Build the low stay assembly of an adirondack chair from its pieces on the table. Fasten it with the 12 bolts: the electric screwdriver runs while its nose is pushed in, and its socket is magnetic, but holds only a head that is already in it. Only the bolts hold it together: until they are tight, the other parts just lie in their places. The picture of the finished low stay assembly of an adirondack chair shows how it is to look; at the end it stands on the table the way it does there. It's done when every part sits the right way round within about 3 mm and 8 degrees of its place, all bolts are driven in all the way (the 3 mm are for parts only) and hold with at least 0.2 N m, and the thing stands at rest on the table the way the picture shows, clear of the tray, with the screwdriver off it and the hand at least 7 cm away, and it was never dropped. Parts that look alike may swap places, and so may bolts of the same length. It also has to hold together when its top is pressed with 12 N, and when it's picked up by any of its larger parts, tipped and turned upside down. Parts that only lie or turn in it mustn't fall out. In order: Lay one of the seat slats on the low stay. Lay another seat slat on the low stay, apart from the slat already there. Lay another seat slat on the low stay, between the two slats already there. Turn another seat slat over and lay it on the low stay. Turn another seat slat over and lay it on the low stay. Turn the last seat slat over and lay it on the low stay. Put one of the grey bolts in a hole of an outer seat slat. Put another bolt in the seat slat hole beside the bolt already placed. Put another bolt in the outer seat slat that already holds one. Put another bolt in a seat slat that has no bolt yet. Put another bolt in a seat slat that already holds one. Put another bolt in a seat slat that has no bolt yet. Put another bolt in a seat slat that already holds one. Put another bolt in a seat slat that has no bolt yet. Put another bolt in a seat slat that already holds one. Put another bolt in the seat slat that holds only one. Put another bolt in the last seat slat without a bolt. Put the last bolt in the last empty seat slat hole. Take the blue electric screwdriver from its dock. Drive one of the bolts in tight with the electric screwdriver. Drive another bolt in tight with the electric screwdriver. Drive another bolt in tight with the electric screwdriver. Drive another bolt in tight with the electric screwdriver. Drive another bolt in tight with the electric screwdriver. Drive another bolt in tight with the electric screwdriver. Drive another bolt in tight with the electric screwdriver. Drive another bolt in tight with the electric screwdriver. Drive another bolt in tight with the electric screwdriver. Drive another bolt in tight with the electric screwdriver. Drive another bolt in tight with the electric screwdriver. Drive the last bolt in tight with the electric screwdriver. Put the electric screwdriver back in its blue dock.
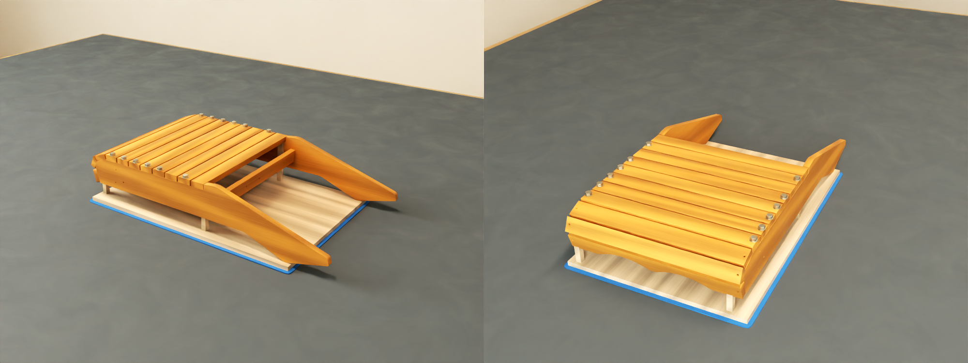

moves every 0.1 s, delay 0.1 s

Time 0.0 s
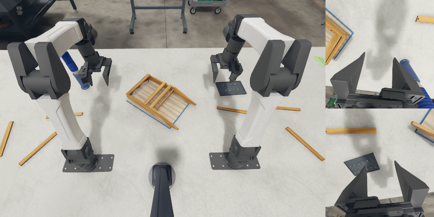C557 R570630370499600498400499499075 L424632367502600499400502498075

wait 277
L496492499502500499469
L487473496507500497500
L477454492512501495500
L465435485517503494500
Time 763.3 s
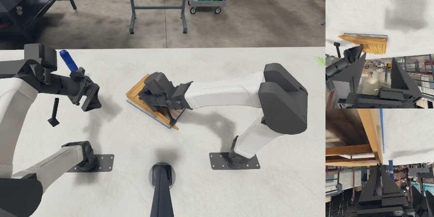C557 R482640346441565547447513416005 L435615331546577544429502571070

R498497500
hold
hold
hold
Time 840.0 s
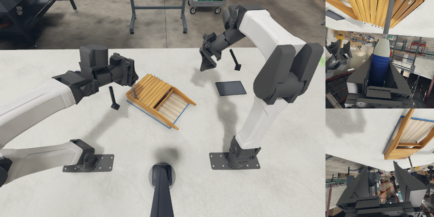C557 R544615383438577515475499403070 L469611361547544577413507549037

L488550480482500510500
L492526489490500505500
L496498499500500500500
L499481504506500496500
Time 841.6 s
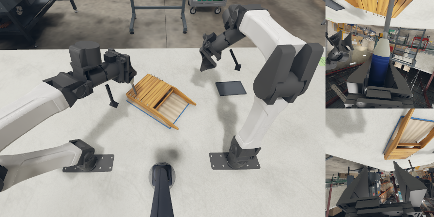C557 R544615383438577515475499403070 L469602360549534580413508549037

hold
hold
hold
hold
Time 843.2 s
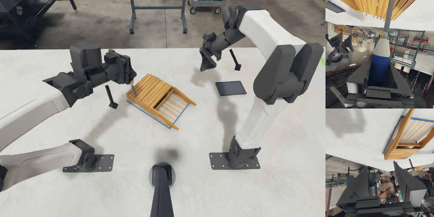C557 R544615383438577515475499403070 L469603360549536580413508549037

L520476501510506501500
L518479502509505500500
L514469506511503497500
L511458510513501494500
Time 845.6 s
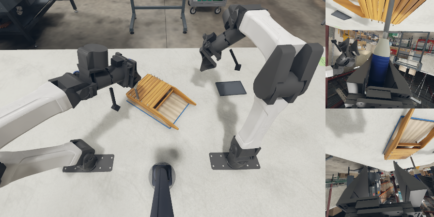C557 R544615383438577515475499403070 L473606357552538576416505555037

hold
hold
hold
hold
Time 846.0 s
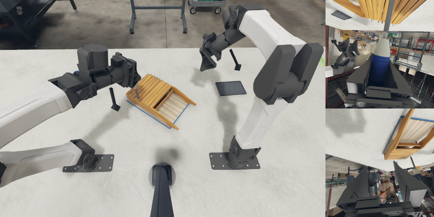C557 R544615383438577515475499403070 L473605357552538576416505555037

hold
hold
hold
hold
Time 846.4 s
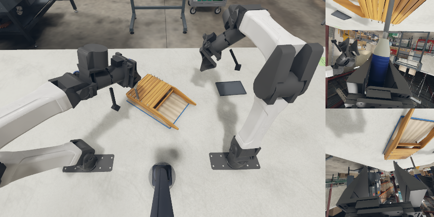C557 R544615383438577515475499403070 L473605357552538576416505555037

hold
hold
hold
hold
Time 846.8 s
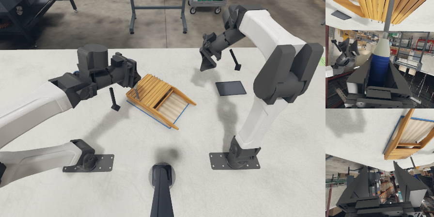C557 R544615383438577515475499403070 L473605357552538576416505555037

hold
hold
hold
hold
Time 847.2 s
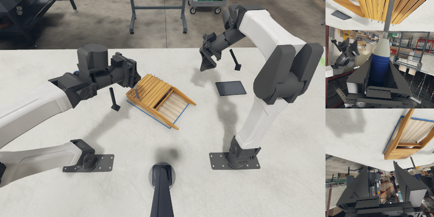C557 R544615383438577515475499403070 L473605357552538576416505555037

hold
hold
hold
hold
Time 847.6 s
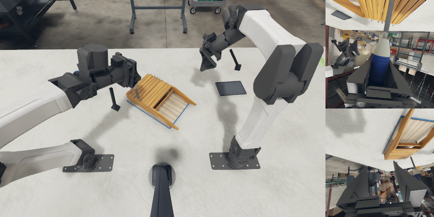C557 R544615383438577515475499403070 L473605357552538576416505555037

hold
hold
hold
hold
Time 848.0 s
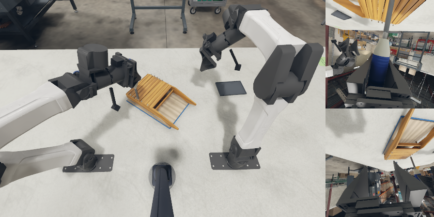C557 R544615383438577515475499403070 L473605357552538576416505555037

hold
hold
hold
hold
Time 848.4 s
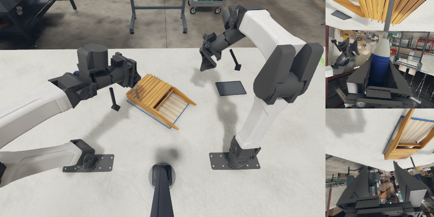C557 R544615383438577515475499403070 L473605357552538576416505555037

hold
hold
hold
hold
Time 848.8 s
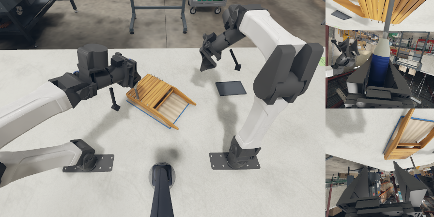C557 R544615383438577515475499403070 L473605357552538576416505555037

hold
hold
hold
hold
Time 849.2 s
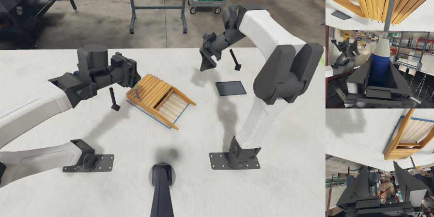C557 R544615383438577515475499403070 L473605357552538576416505555037

hold
L505465510511500493500
L503469509510501496500
L502472508509501497500
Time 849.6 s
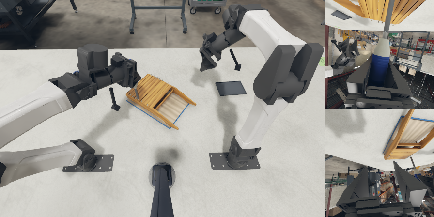C557 R544615383438577515475499403070 L473605357552538576416505555037

L504468510510501495500
L505464511511500493500
L506462512
hold
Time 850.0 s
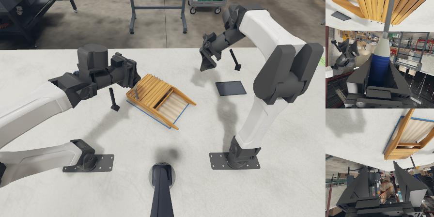C557 R544615383438577515475499403070 L473606357552539576416505555037

hold
hold
hold
hold
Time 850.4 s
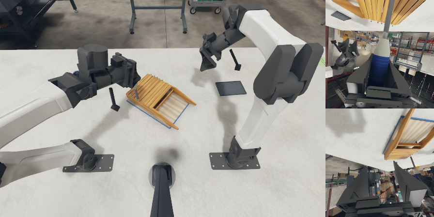C557 R544615383438577515475499403070 L473606357552539576416505555037

hold
L507460513512500491500
L509456513513499488500
L508457513
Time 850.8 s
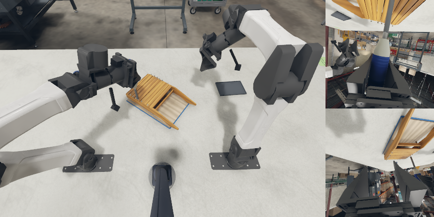C557 R544615383438577515475499403070 L473606357552539576416505555037

L507460512512500491500
L506463511512500492500
hold
hold
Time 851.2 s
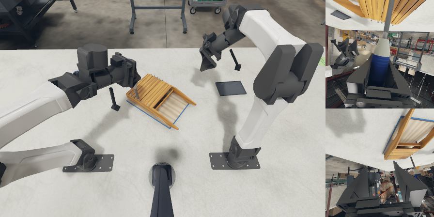C557 R544615383438577515475499403070 L473605357552538576416506554037

hold
hold
hold
hold
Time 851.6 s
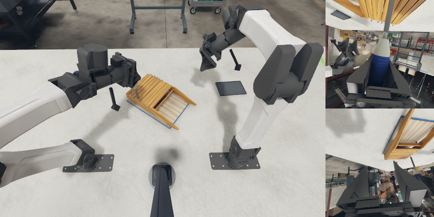C557 R544615383438577515475499403070 L473606357552538576416506554037

hold
hold
hold
hold
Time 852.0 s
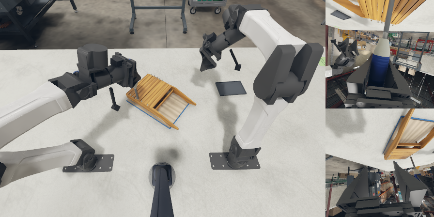C557 R544615383438577515475499403070 L473605357552538576416506554037

hold
hold
hold
hold
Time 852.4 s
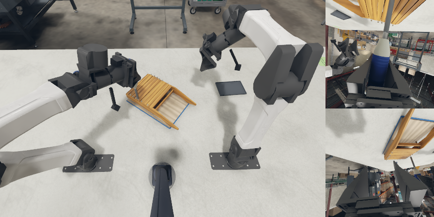C557 R544615383438577515475499403070 L473605357552538576416506554037

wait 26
L506465511
L506469512510500493500
L507472512509500494500
L507474513
L507474513
L506473513509500494500
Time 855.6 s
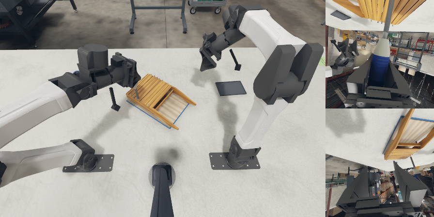C557 R544615383438577515475499403070 L473606358552539576416505554037

L506471513
hold
L507473511509500494500
L506483508506500496500
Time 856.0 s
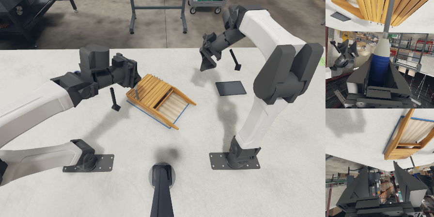C557 R544615383438577515475499403070 L473607358552540576416505554037

L504495504501501498500
L503510498496501500500
L501525492490501503500
L498537486485500505500
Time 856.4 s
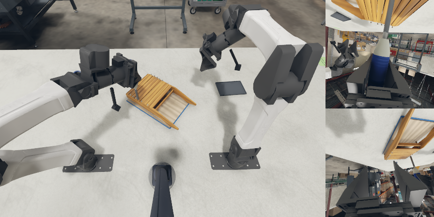C557 R544615383438577515475499403070 L473607358552540576416505554037

L496548482481500507500
L492552481479500509500
L490554480479499510500
L489554480
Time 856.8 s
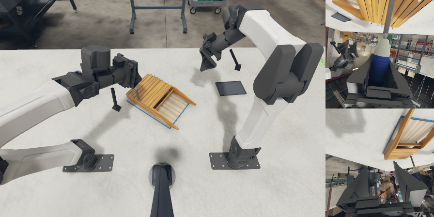C557 R544615383438577515475499403070 L474609358552542574417506555037

L489553480
L488552481480499510500
hold
L488551481480498510500
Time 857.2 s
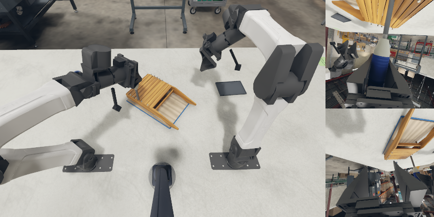C557 R544615383438577515475499403070 L474610358551543574416506554037

L487551481
L487551481481498510500
hold
L487551481
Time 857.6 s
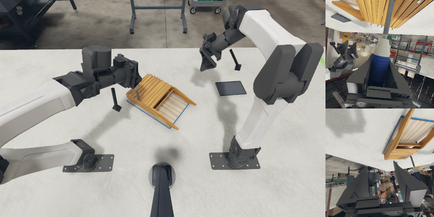C557 R544615383438577515475499403070 L474610358551543574416506554037

hold
hold
L486552481
hold
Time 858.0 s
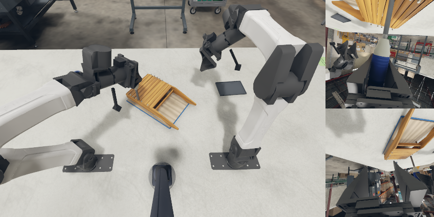C557 R544615383438577515475499403070 L473610358551543574416506554037

hold
hold
hold
L487553481480499511500
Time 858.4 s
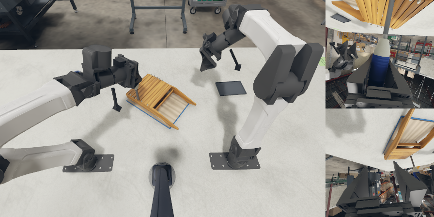C557 R544615383438577515475499403070 L473610358551543574416506554037

hold
L486553481
L486552481
hold
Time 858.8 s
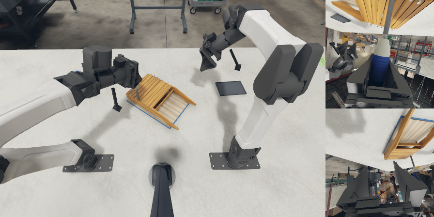C557 R544615383438577515475499403070 L474610358551544574416506554037

L486551480
hold
hold
L486552480
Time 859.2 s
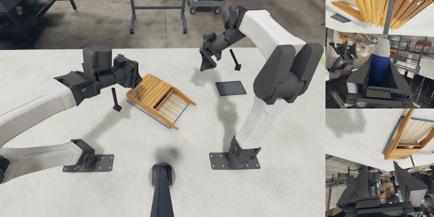C557 R544615383438577515475499403070 L473610358551544574416506554037

hold
hold
hold
hold
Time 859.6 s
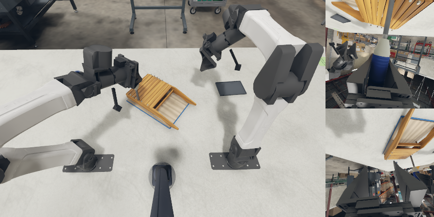C557 R544615383438577515475499403070 L474610358551544574416506554037

hold
L486552480
L486553480
hold
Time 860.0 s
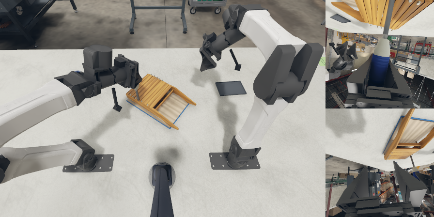C557 R544615383438577515475499403070 L474610358551544574416506554037

L486553480480499511500
hold
hold
hold
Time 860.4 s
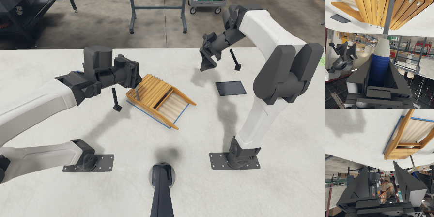C557 R544615383438577515475499403070 L474611359551544574416506554037

hold
hold
hold
hold
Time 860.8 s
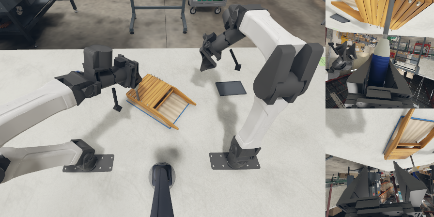C557 R544615383438577515475499403070 L473611359550544574415507553037

hold
hold
hold
hold
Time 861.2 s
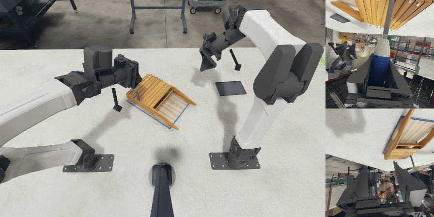C557 R544615383438577515475499403070 L473611359550544574415507553037

hold
hold
L491531486488500507500
L498500497498500501500
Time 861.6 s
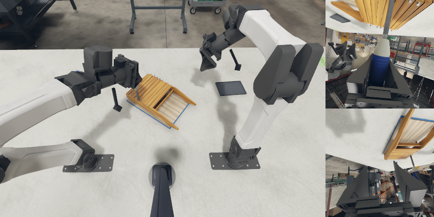C557 R544615383438577515475499403070 L473611359550544574415507553037

L503479503505500497500
L506464507510500493500
L507461508512500492500
L507462509
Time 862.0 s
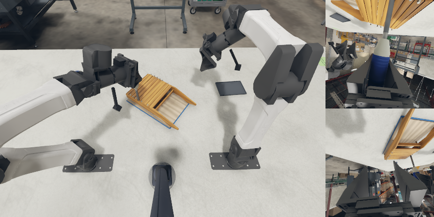C557 R544615383438577515475499403070 L474609358551543575416508553037

L507449510516500490500
L508429511522500486500
L507420511524500484500
L506419508525500484500
